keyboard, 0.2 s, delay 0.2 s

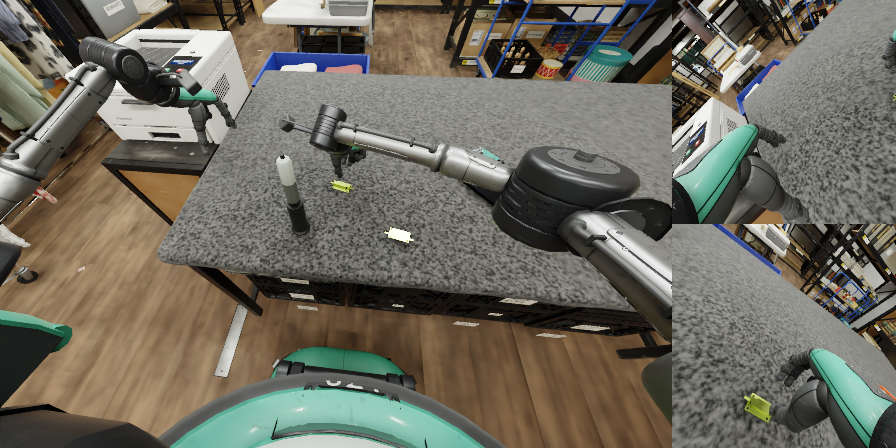R 14 439 476, 2 100 4, 40 -5 92, 32, tips 15 23 125, 24 70 125, 6 70 125, -10 40 66, -21 39 60. L -290 346 491, 0 100 0, -29 0 -96, 95, tips 15 9 124, 23 -101 126, 6 -103 125, -10 -40 66, -21 -39 60. Base. Camera 508, -1 83 55, 100 1 0

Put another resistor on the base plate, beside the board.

R> a1 f17 s3 q1
